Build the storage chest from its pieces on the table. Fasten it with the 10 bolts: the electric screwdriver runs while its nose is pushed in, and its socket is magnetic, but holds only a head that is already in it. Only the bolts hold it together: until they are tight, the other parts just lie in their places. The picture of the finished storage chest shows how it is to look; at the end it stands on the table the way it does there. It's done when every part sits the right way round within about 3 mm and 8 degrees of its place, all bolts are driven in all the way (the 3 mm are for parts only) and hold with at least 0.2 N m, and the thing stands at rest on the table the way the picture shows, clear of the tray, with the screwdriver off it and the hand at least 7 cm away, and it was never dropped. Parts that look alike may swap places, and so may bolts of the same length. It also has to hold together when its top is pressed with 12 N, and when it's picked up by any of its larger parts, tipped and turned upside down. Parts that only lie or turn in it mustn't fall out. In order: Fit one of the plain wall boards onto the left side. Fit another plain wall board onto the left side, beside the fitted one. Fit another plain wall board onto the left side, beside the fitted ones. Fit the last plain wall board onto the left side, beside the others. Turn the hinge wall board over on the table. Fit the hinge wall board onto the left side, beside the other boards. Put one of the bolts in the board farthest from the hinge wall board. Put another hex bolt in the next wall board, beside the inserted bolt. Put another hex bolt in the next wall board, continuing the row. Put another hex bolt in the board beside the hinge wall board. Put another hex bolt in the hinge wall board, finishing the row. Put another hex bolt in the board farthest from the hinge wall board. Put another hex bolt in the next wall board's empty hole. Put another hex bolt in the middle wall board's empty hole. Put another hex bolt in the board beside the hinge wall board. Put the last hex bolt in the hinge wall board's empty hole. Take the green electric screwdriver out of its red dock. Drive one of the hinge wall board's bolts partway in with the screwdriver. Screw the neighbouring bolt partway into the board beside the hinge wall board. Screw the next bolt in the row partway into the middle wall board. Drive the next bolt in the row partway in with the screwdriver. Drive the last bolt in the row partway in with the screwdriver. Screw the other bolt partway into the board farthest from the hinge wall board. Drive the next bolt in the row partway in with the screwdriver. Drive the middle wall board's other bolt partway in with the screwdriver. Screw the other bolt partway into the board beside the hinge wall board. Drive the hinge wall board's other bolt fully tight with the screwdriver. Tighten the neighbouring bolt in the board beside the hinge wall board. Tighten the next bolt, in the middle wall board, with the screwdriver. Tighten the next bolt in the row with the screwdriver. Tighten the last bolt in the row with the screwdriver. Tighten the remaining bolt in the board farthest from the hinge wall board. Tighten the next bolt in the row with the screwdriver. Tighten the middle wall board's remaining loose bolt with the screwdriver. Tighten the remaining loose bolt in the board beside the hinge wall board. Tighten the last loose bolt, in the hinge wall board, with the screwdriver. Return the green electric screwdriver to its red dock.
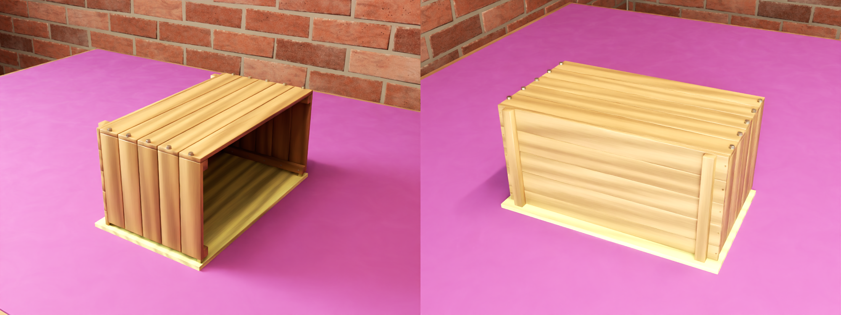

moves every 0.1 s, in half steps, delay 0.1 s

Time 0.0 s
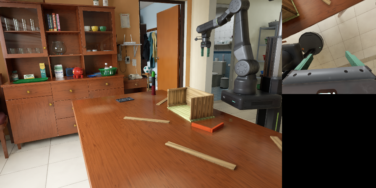C513 R651523682500600500490500600110e678434599

R500498497
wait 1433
R499496499
R493494501500498500460
R480498506500494500460
R465508510500490500460
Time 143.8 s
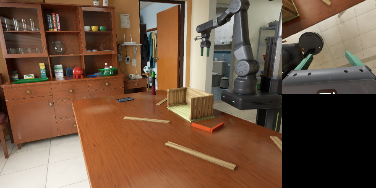C513 R648522684500600500487500599102e677434600

R446524514500484500500
R432538514500480500460
R422548513501478501478
R421554512501478501500
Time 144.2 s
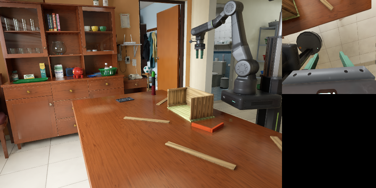C513 R635530687500600500474500597070e669438608

R421556506500478500500
R421558503500478500500
R422560499501476501500
R425560496501478501500
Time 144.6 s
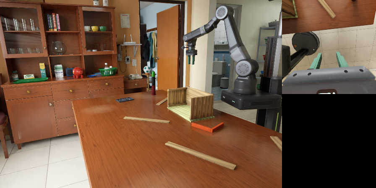C513 R617543688501600500458500591048e657444615

R426562492500478503500
R426564489500478503500
R426564483501478501500
R428566476500478500500
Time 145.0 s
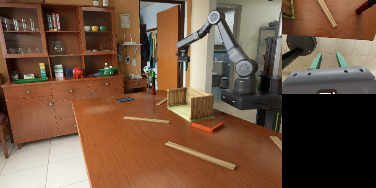C513 R600558686500600500443500582048e645451620

R429566475500478500500
R431566473501480501500
R435566466500480503500
R438566463500478503500
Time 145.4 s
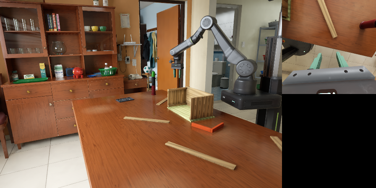C513 R584573680500600500430500572048e632460622

R442566465501478501500
R443566463500480500500
R445566459500480500500
R448564456500480503500
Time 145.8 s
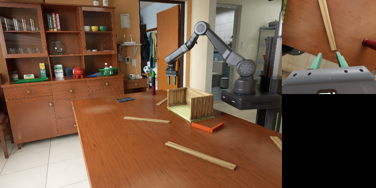C513 R569590671500600500418500558048e620469621

R456558459500482503500
R465548468500486500500
R477532477500490500500
R489516483
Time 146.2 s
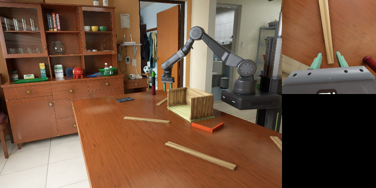C513 R563599665501600500413501550048e612477619

R497504492
hold
hold
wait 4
R501498499500498500500
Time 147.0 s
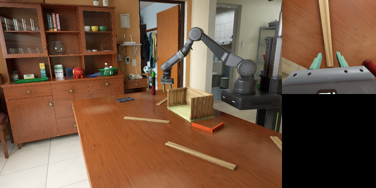C513 R562600664500600500413500550048e612477619

hold
hold
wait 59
R503504497501500501492
R504516499
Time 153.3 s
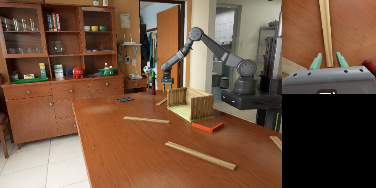C513 R562601664500600500413500549048e612477619

R504534499500500500500
R507554499
R507558499
R506546497
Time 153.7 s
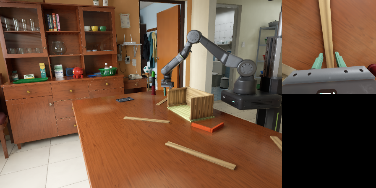C513 R563611664500600500413500549040e608484621

R504528499
R503514500
hold
hold
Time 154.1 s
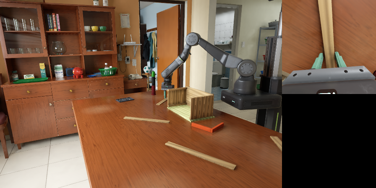C513 R563615664500600500413500549040e607486622

R501504499
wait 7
R501500499
R503496500500500500480
R503494500
hold
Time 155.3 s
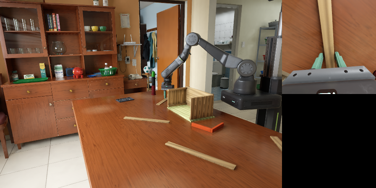C513 R563615664500600500413500549040e607486622

hold
hold
hold
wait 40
R501492499
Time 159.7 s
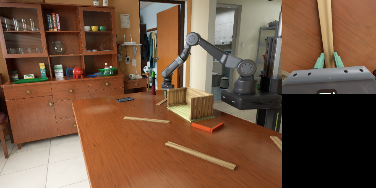C513 R563615664500600500413500549030e607486622

R500484497
R497464494500498503500
R493444490
R489426483503494506500
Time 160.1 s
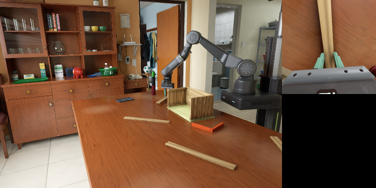C513 R562608663499600500412499548030e609481620

R482414473504490507500
R480406463504488507500
R481406456506488508500
R484408451504486510500
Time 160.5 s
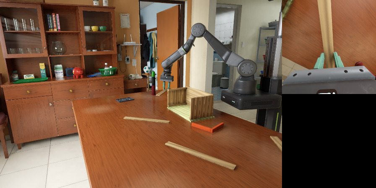C513 R558588656493600504409492540030e616467611

R487408445504486510500
R493410442504486510500
R500412441504484510500
R505418438504484507500
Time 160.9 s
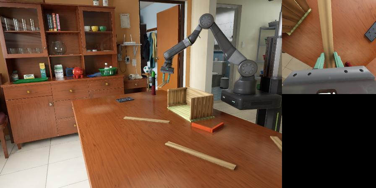C513 R556568643484599506406483529030e627454600

R513422433503482506500
R518430428503480506500
R524440422503480506500
R529458416501478501500
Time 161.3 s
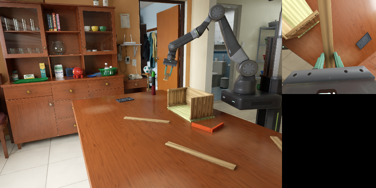C513 R560552625479598506403478513030e640444590

R538474414501476496500
R546492414501476493500
R555506416500474489500
R562522421500474486500
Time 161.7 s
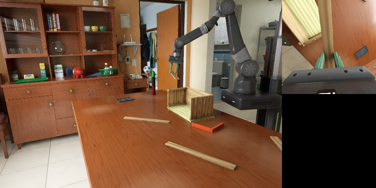C513 R569551609483598504401483496030e650439582

R566534425500476483500
R569546430499476479500
R571554438500476477500
R569556447500478477500
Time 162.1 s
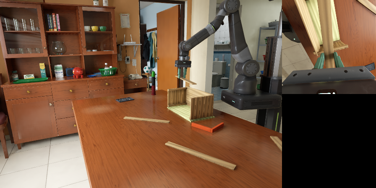C513 R584561593497600503403498477030e651438576

R566552456500482480500
R552546470500488486500
R535540482499490490500
R518528493500494494500
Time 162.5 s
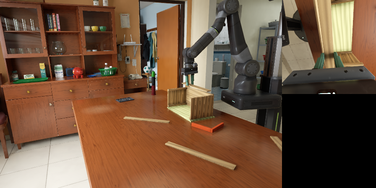C513 R595572586509600503406509466030e646441573

R506516497
R501506499
hold
hold
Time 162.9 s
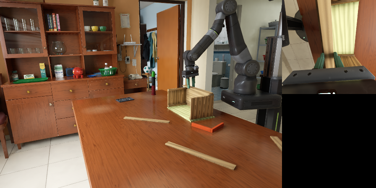C513 R595574586509599504407510466030e644441573

hold
R501500501
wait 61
R503502500
R504506501
R504506501
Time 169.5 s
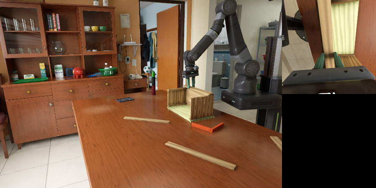C513 R596575586509599504407510466030e644442573

R501504501
R500502500
hold
R501500499
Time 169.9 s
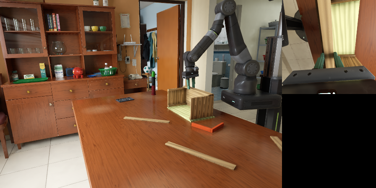C513 R596576586510599504407510466030e643442573

R501500499500500500515
R501500499500500500505
hold
hold
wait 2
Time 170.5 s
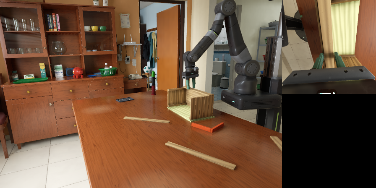C513 R596576586510599504407510466038e643442572

R501500501
R504500501
hold
R506500500
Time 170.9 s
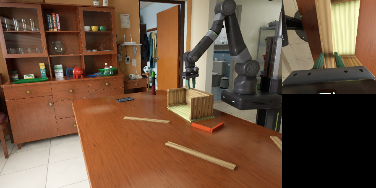C513 R596576586510599504407510466035e643442573

R507500501
hold
R504498501
hold
R504500501500500500510
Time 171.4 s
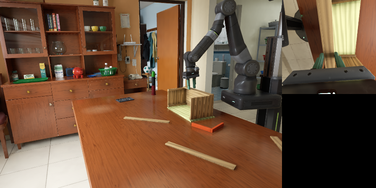C513 R597576586509599504407510466036e643442573

hold
hold
R503498500
hold
hold
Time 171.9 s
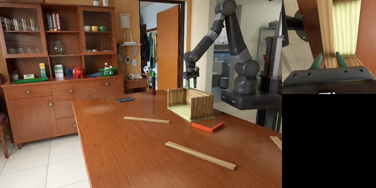C513 R597576586509599504407510466046e643442573

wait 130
R501496499
R500490497500500500505
R493482487500502503500
R484478473500504506500
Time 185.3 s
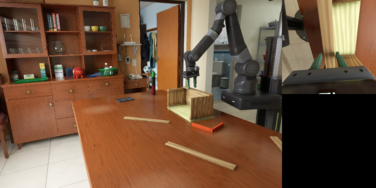C513 R596574585509600504406509467046e645441572

R476476451500506506500
R469474429500508508505
R469476415500510511505
R470478408497510511505
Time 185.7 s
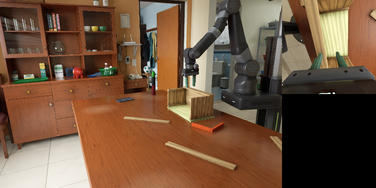C513 R590569571503600504404504472046e648440567

R474480407494510511505
R477482407494510511497
R484484405494510509500
R491484401493510507500
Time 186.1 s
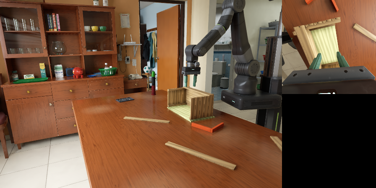C513 R584565550495600501402495480051e651440560

R498484400493510507507
R504484402492510506500
R511488401492510503500
R514494398493510501500
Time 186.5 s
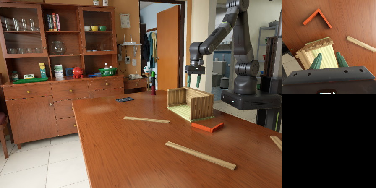C513 R585562527491600496401490488048e654440553

R519498398493510501500
R525500401493510501500
R532504408494510500500
R535506411493508499500
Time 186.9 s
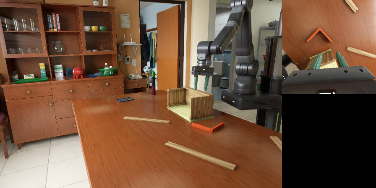C513 R590562505490599493401489496048e656442544

R539510412494508497500
R544514414494510497500
R549518416496510496500
R554522421497508497500
